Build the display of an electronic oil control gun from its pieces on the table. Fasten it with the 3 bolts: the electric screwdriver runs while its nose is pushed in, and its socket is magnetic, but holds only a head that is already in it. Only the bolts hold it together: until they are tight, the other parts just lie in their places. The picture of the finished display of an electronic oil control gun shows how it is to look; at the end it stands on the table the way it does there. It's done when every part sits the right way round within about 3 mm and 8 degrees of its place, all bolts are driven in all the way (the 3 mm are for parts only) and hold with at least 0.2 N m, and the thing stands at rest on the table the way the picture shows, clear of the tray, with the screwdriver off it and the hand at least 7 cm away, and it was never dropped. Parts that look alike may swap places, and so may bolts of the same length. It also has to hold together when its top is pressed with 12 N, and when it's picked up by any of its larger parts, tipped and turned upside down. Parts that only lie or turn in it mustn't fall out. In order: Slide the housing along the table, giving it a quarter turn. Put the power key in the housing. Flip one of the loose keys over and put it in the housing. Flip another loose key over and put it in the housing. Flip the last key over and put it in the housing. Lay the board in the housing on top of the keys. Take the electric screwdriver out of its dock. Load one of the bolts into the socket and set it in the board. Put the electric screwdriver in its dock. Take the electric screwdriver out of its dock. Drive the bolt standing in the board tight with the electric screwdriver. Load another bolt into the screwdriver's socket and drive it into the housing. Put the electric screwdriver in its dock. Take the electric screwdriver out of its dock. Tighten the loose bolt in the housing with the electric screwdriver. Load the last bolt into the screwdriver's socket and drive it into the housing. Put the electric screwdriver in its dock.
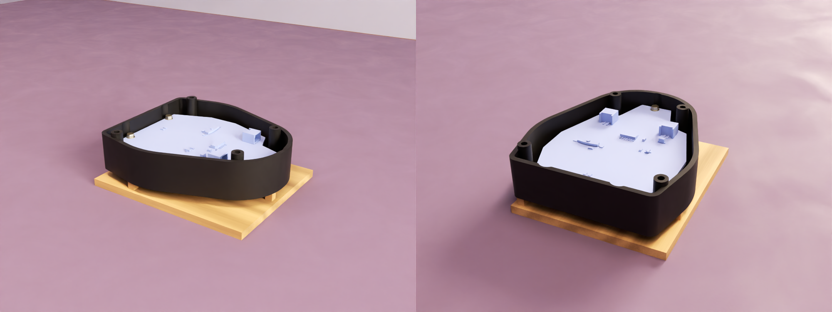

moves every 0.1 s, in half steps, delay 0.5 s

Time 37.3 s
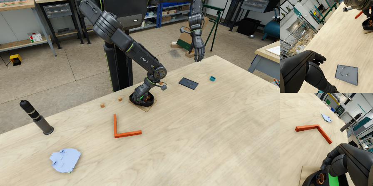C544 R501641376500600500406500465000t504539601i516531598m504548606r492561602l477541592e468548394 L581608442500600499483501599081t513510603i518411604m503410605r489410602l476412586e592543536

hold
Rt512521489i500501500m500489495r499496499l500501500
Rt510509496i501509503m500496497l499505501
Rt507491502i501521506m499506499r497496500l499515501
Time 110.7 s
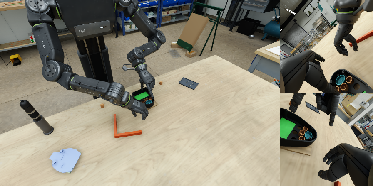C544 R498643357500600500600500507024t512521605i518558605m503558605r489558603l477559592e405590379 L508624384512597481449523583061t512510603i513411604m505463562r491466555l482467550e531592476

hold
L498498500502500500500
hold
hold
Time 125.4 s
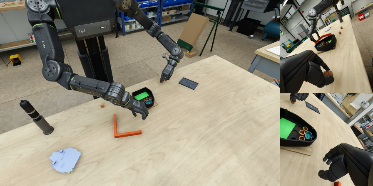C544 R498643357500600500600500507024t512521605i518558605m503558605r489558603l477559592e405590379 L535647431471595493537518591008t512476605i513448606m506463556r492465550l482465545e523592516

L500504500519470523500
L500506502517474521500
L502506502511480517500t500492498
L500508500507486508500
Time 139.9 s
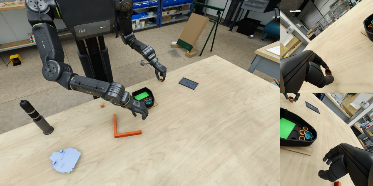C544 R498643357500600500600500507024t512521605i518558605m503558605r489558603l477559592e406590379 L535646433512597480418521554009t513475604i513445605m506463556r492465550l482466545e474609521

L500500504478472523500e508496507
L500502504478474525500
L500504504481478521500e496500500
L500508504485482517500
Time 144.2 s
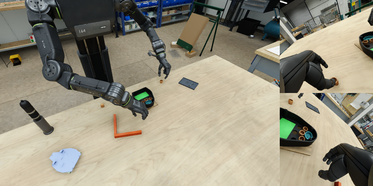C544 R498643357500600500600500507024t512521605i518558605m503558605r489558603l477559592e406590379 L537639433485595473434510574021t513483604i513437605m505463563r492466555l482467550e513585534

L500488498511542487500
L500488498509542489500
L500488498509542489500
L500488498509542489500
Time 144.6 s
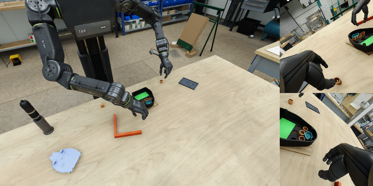C544 R498643357500600500600500507024t512521605i518558605m503558605r489558603l477559592e406590379 L537637432487598482456510589021t513483604i513437605m505463563r492466555l482467550e526572532

L502488500509540487500
L502486502509540487500
L500486502511540487500
L498490502509532491500
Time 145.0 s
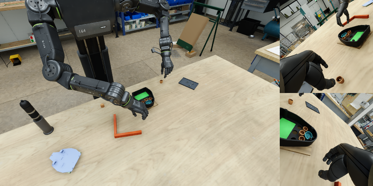C544 R498643357500600500600500507024t512521605i518558605m503558605r489558603l477559592e406590379 L538635432491599491481507598021t513483604i513437605m505463563r492466555l482467550e538558524

hold
hold
hold
hold
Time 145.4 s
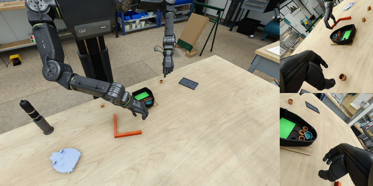C544 R498643357500600500600500507024t512521605i518558605m503558605r489558603l477559592e405590379 L539634432498600499507501600021t513483604i513437605m505463563r492466555l482467550e543551519

hold
hold
hold
hold
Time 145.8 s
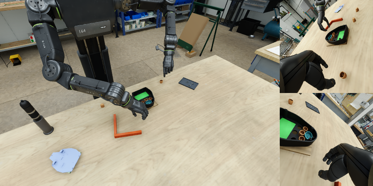C544 R498643357500600500600500507024t512521605i518558605m503558605r489558603l477559592e405590379 L539633432500600501514499599021t513483604i513437605m505463563r492466555l482467550e543551519

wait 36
L498498502500494500500t500497500i500502500
L498498506500484500500t500494500i500505500m500500497r500500498l500500498
L497498508500474500500t500494499
L497498510500470500500t500502500i500499500m500500501r500500501l500500501
L497496510500468500500m500500502
L495496508500470500500
L496496506498478500500
hold
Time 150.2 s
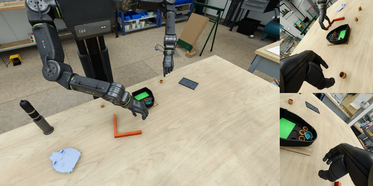C544 R498643357500600500600500507024t512521605i518558605m503558605r489558603l477559592e405590379 L539633433500600501506499600014t513479604i513441605m505463560r492466554l482467548e543550519

hold
hold
hold
hold
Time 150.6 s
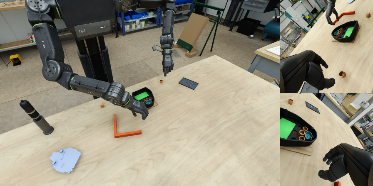C544 R498643357500600500600500507024t512521605i518558605m503558605r489558603l477559592e405590379 L539633434500600501489499599020t513482604i513438605m505463562r492466556l482467550e543547518

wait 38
L496504502
L492516501500502498500
L484532501500504498500
L478546501500506500500
L476550500500508500500
L480546499
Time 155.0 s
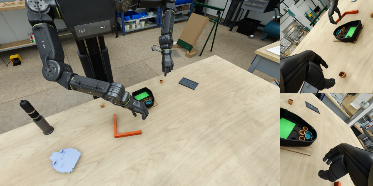C544 R498643357500600500600500507024t512521605i518558605m503558605r489558603l477559592e405590379 L539633434500600500487500599020t513483604i513438605m505463562r492466556l482467550e543547518

L486538499500504500500
L492530501
L496520502
L496510502
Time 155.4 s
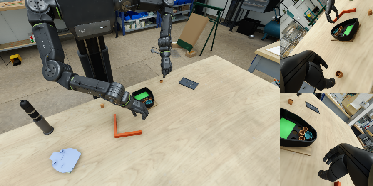C544 R498643357500600500600500507024t512521605i518558605m503558605r489558603l477559592e406590379 L536639434500600500489500599020t513483604i513438605m505463562r492466556l482467550e540559521

hold
L498500502
Lt500495500i500504500
Lt500490500i500509500
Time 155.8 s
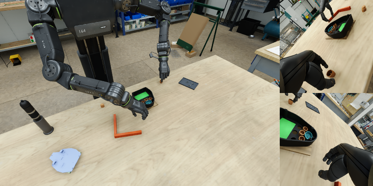C544 R498643357500600500600500507024t512521605i518558605m503558605r489558603l477559592e406590379 L535646434500600501492499600020t513483604i513438605m505463562r492466556l482467550e537566522

Lt500489500i500511500
Lt500493500
Lt500497499i500504499m500500499r500500499l500500499
Lt500496498i500504498m500500497r500500497l500500498
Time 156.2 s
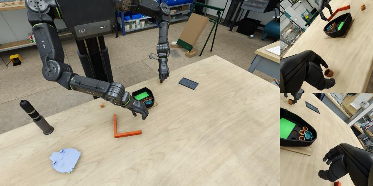C544 R498643357500600500600500507024t512521605i518558605m503558605r489558603l477559592e406590379 L534647434500600500492500600020t513483604i513438605m505463562r492466556l482467550e537566522

Lt500494498i501506498
Lm500500497l501500498
Lm500500497r500500498l501500498
Lr500500498
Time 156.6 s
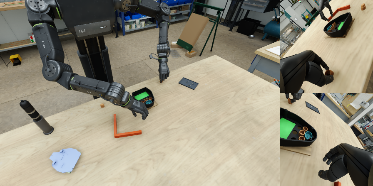C544 R498643357500600500600500507024t512521605i518558605m503558605r489558603l477559592e406590379 L534647434500600500492500600006t513474605i513447606m505463562r492466556l482467550e537566522

Lm500500498r500500498l500500498
Lr500499498
Ll500499499
hold
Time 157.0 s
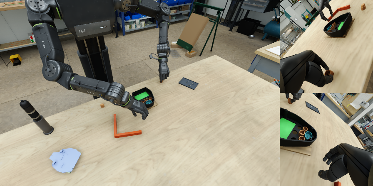C544 R498643357500600500600500507024t512521605i518558605m503558605r489558603l477559592e406590379 L535647434500600500492500600005t513473604i513448605m505463559r492466553l482467548e537566522

Ll500499499
hold
Lt501494499
hold
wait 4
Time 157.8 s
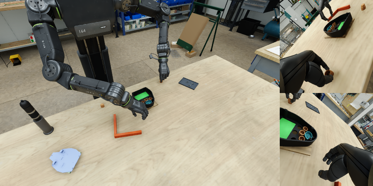C544 R498643357500600500600500507024t512521605i518558605m503558605r489558603l477559592e406590379 L534647434500600500492500600005t513473604i513448605m505463556r492465550l482466545e537566522

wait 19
Lt501495499
Li500505499
hold
hold
hold
hold
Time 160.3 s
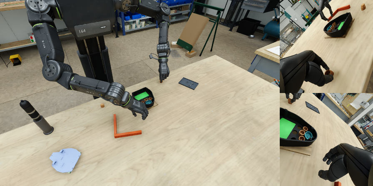C544 R498643357500600500600500507024t512521605i518558605m503558605r489558603l477559592e406590379 L534647434500600500492500600005t513473604i513447605m505463556r492465550l482466545e537566522

hold
hold
hold
hold
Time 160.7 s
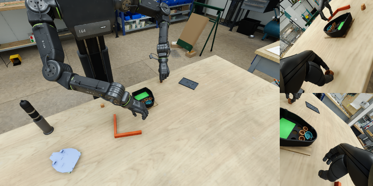C544 R498643357500600500600500507024t512521605i518558605m503558605r489558603l477559592e406590379 L534647434500600500492500600005t513472604i513447605m505463556r492465550l482466545e537566522

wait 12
Lt500495498
hold
hold
L498494500t500495499
L498480500i501506498
L498460500
L498434498
L491422489498496498500i501505499
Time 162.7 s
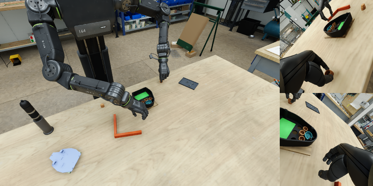C544 R498643357500600500600500507024t512521605i518558605m503558605r489558603l477559592e406590379 L534647434500600500492500600005t513472604i513447605m505463556r492465550l482466545e537566522

L472430464494486498500
L456450439488476495500
L445474418484470495500
L438490408482468495500
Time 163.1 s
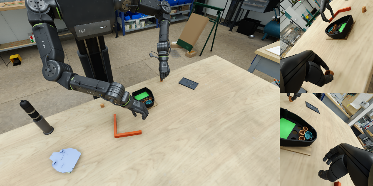C544 R498643357500600500600500507024t512521605i518558605m503558605r489558603l477559592e406590379 L535641434500600500492500600005t513473604i513448605m505463556r492465550l482466545e539561521

L434498402482466495500
L434500400482464493500
L434500402482464493500
L438502410484468495500
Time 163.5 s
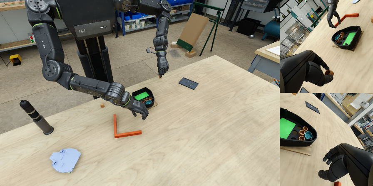C544 R498643357500600500600500507024t512521605i518558605m503558605r489558603l477559592e406590379 L529632424502600495480505598005t513472604i513447605m505463556r492465550l482466545e536570521

L447512424490474497500
L462522443496480500500
L478530467502488502500
L491530485504496502500
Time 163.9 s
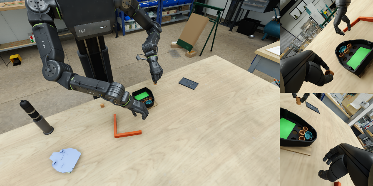C544 R498643357500600500600500507024t512521605i518558605m503558605r489558603l477559592e406590379 L518632406508599486460516590005t513472604i513447605m505463556r492465550l482466545e520598508

L498520498504500502500
Lt501495499
L498502502
hold
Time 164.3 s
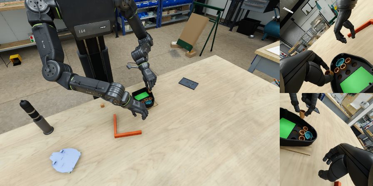C544 R498643357500600500600500507024t512521605i518558605m503558605r489558603l477559592e406590379 L511635395510598484448519583005t513472604i513447605m505463556r492465550l482466545e508609496

hold
hold
hold
hold
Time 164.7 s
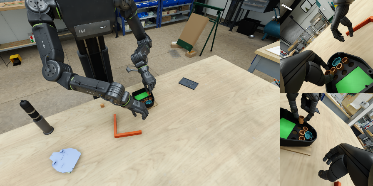C544 R498643357500600500600500507024t512521605i518558605m503558605r489558603l477559592e406590379 L511638395509599485448517584005t513472604i513447605m505463556r492465550l482466545e507610495

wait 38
L502502500500500506500
L504510498499502518500
L508516497498502526500
L508520497498504530500
L506518498498504524500
L504514500499502514500
L502510502
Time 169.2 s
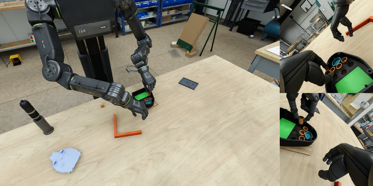C544 R498643357500600500600500507024t512521605i518558605m503558605r489558603l477559592e406590379 L511638394507599485448516584005t513472604i513447605m505463556r492465550l482466545e508609495

L500508504500500502500
L500504504500500500500
L500502504500500498500t501495499
L498500502505500492500
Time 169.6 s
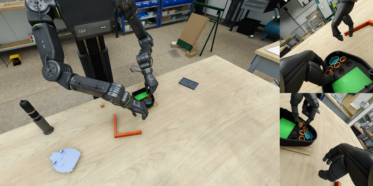C544 R498643357500600500600500507024t512521605i518558605m503558605r489558603l477559592e406590379 L512642394491598485447508585005t513472604i513447605m505463556r492465550l482466545e510608496

L494500500509500485500
L492500497513500479500
L490502497516500477500
L492502497513500481500t501495498
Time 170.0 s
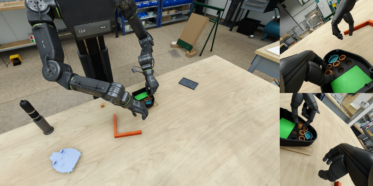C544 R498643357500600500600500507024t512521605i518558605m503558605r489558603l477559592e406590379 L512644394489598485447507585005t513472604i513447605m505463556r492465550l482466545e510608496

hold
hold
hold
Li500504499
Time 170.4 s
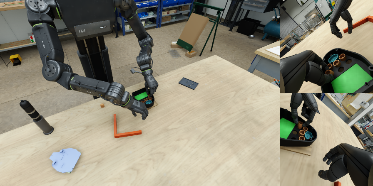C544 R498643357500600500600500507024t512521605i518558605m503558605r489558603l477559592e406590379 L512644394498600490448508585005t514472605i513448605m505463556r492465550l482466545e509609493

hold
hold
Lt500496499i500503499
Lt500499500i500501500
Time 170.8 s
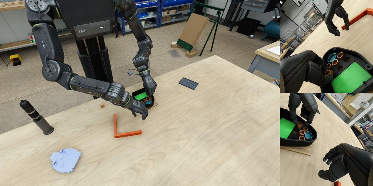C544 R498643357500600500600500507024t512521605i518558605m503558605r489558603l477559592e406590379 L512644394505600495448507585005t514473604i513448605m505463556r492465550l482466545e508610491

Lt500501500i500499500
Lt500501500i500498500
Lt500501500i500497500
hold
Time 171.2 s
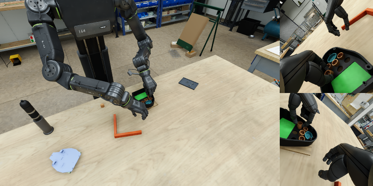C544 R498643357500600500600500507024t512521605i518558605m503558605r489558603l477559592e406590379 L512644394505600495449507585005t514473604i513448605m505463556r492465550l482466545e508610491

L500500500498500498500
L500500498492500495500
L500502498487500491500i499496501
L500502496485500489500
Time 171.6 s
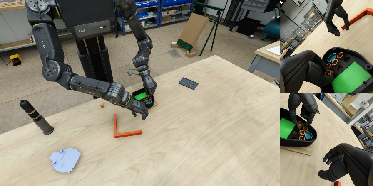C544 R498643357500600500600500507024t512521605i518558605m503558605r489558603l477559592e406590379 L512644394505600495449507585007t513475605i513448605m505463556r492465550l482466545e508610491

L500498496485500491500i499495501
L498492498
L498482500494500498500i500495501e506498502
L498470502496498498500t500501500i500499501m500500502r500500502l500500501
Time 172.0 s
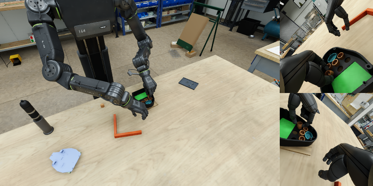C544 R498643357500600500600500507024t512521605i518558605m503558605r489558603l477559592e406590379 L512644394507599491449511585008t513475605i514448604m505463556r492465550l482466545e507610493

L498458502i500501500m500501503r500501504l500501502
L498452500496498500500t500502500m500501503l500502503
L500456500496498500500m500501503r500501503
L500472500m500500502l500501502
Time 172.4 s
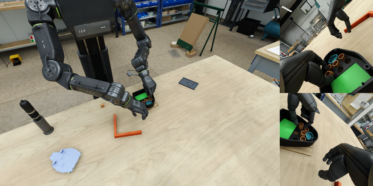C544 R498643357500600500600500507024t512521605i518558605m503558605r489558603l477559592e406590379 L512643393511598484449519584010t513475605i513443605m505463556r492465550l482466545e506610495

L498488502498500500500m500500502r500500502
L498496502l500499502
Lm500499502
hold
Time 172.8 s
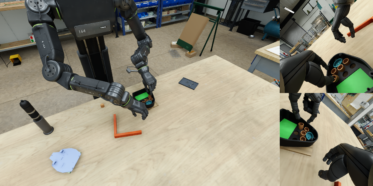C544 R498643357500600500600500507024t512521605i518558605m503558605r489558603l477559592e406590379 L512636393512598483449521583010t513476605i513444605m505464559r492466553l482468547e508610494

hold
hold
hold
hold
hold
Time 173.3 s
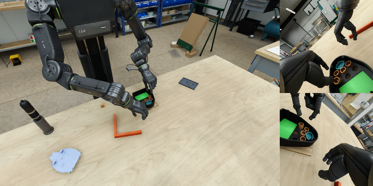C544 R498643357500600500600500507024t512521605i518558605m503558605r489558603l477559592e405590379 L512634393512598482448522583011t513477605i513444605m505463562r492466556l482467550e508609494

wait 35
Lt500501500
L496504506506500504500t500505500i500495500
L493514514515502509500
L489524521523502514500
L488530525527504518500
L488528523525502516500
L493522516517502511500
L495516508
L498512504
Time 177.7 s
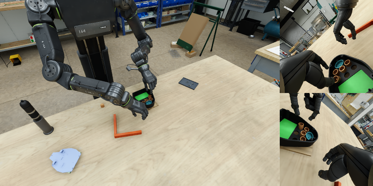C544 R498643357500600500600500507024t512521605i518558605m503558605r489558603l477559592e405590379 L512636394508599487448516584017t513481605i513440605m505463562r492466556l482467550e509609494

L498512502
L498512502
L498510500
L498506498
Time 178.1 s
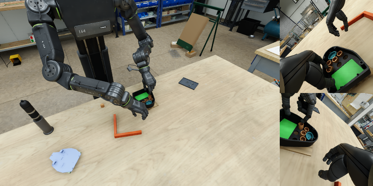C544 R498643357500600500600500507024t512521605i518558605m503558605r489558603l477559592e405590379 L510641398500600500449500586018t513482604i513439605m505463562r492466556l482467550e509609493

L500502498
L500500496
L500498496
L498498496i499500500
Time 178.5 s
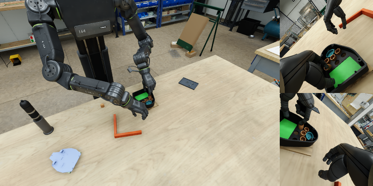C544 R498643357500600500600500507024t512521605i518558605m503558605r489558603l477559592e405590379 L510643398499600501449499586018t513482604i513439605m505463562r492466556l482467550e509609493

L498498496
hold
L500498500
L500496502
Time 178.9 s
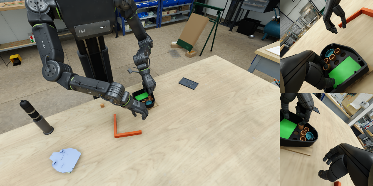C544 R498643357500600500600500507024t512521605i518558605m503558605r489558603l477559592e405590379 L510644398499600501449499586018t513482604i513439605m505463562r492466556l482467550e509609492

L500484504
L498468504e512494495
L498456502
L498452502e529484488
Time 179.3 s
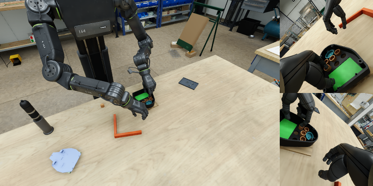C544 R498643357500600500600500507024t512521605i518558605m503558605r489558603l477559592e405590379 L510644397499600501449499586019t513482604i512439605m505463562r492466556l482467550e509609492

L498462500e533482488
hold
hold
L498498502
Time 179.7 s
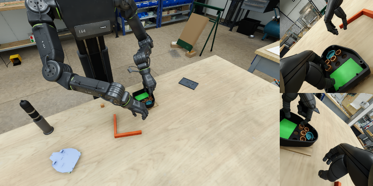C544 R498643357500600500600500507024t512521605i518558605m503558605r489558603l477559592e405590379 L510640397499600500449499586019t513482604i512439605m505463562r492466556l482467550e510609491

L498498502
hold
hold
hold
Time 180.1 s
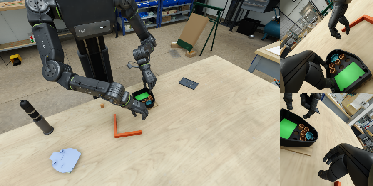C544 R498643357500600500600500507024t512521605i518558605m503558605r489558603l477559592e406590379 L510635397500600500449499586019t513482604i512439605m505463562r492466556l482467550e514606490

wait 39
Rt500499500i499501500
Rt500494501i499508501m501493496r500497498l500500499
Rt500483502i498519502m501484483r501484489l502490496
Rt500475500i496524500m502480468r502477473l505476484
Rt500475498i496522497m502487466r502482464l506475469
Rr501492469l501486467
Rm500500489r500499481l501497476
Rr500500492
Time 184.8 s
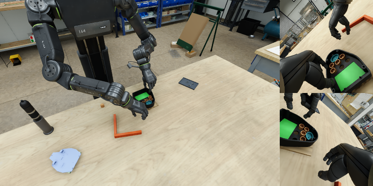C544 R498643357500600500600500507032t512514606i517567607m503549599r490552599l477556591e406590379 L510635397499600501449499586019t513482604i512439605m505463562r492466556l482467550e514606490

Rr500500496l501500496
Rm500500499
hold
Rl500500499
